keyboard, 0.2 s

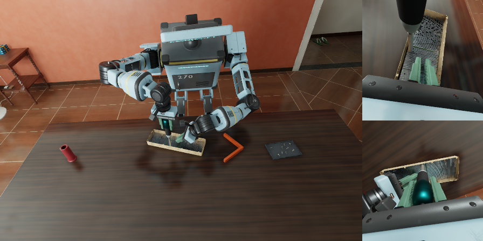R -126 720 707, 0 100 -1, -96 0 27, 34. L -79 844 728, -68 71 19, 27 0 96, 9. Base. Camera 887, -6 69 72, 100 8 0

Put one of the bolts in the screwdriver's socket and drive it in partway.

R> x15
